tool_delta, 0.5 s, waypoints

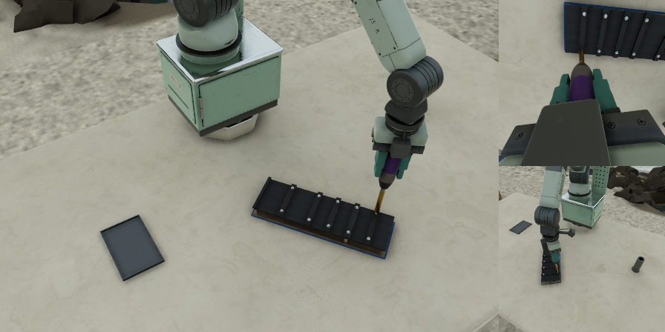R 283 723 686, 0 100 0, -99 0 13, 33. Camera 898, -1 72 69, 100 1 0

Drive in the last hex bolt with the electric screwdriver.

R500499506500500500467
